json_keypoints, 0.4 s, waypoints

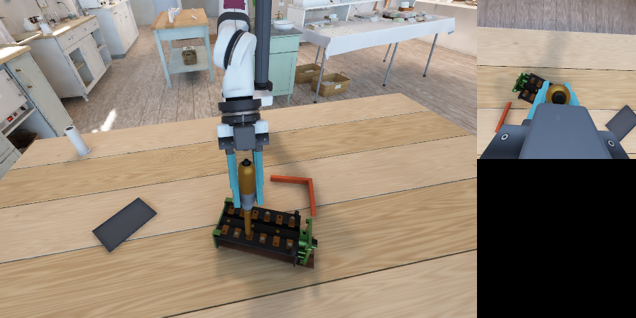R 522 -71 226, 45 -3 -89, -6 -100 0, 29. Camera 762 -117 539, -74 10 -66, 17 98 -4
{"arm": {"points": [468.2, -68.1, 333.0, 523.4, -46.7, 225.8, 520.6, -96.0, 225.8]}}

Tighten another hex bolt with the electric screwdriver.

{"arm": {"points": [480.2, -39.1, 333.7, 535.5, -31.9, 227.0, 534.3, -51.9, 226.9]}}
